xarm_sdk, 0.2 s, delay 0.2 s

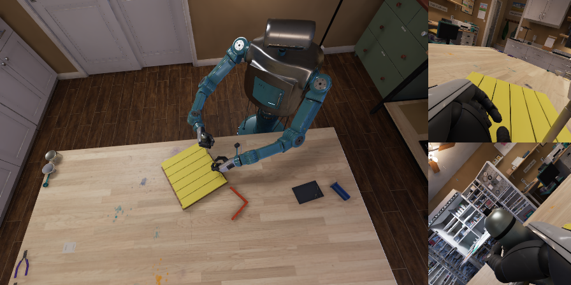R 631 -13 246, -21 98 0, 98 21 -3, 0, tips 35 64 103, 20 38 68, 6 37 67. L 673 -8 96, 6 -85 -52, -100 -8 0, 3, tips 18 -34 106, 18 -60 108, 7 -43 74. Base. Camera 955 301 1157, -32 -32 -89, -62 78 -6
right.set_servo_cartesian([631.1, -13.2, 246.1, -85.9, -88.1, 8.0])
right.set_gripper_position(0)
right.move_thumb(35.2, 63.8, 102.7)
right.move_index(20.3, 37.5, 68.1)
right.move_middle(5.5, 37.0, 67.3)
left.set_servo_cartesian([673.2, -8.0, 96.1, 179.6, -58.4, -85.1])
left.set_gripper_position(23)
left.move_thumb(18.1, -34.1, 105.9)
left.move_index(18.1, -59.8, 107.5)
left.move_middle(6.7, -43.4, 74.0)
base.move(0.0, 0.0, 0.0)

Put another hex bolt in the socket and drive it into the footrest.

right.set_servo_cartesian([632.5, -13.0, 232.2, -97.4, -87.7, 19.1])
right.move_thumb(34.7, 64.7, 102.0)
right.move_index(20.9, 45.5, 57.2)
right.move_middle(5.8, 45.9, 57.3)
left.set_servo_cartesian([678.2, -11.5, 96.3, 179.1, -58.1, -85.2])
left.move_thumb(18.2, -34.1, 105.9)
left.move_index(17.9, -59.2, 107.4)
left.move_middle(6.6, -43.6, 73.9)
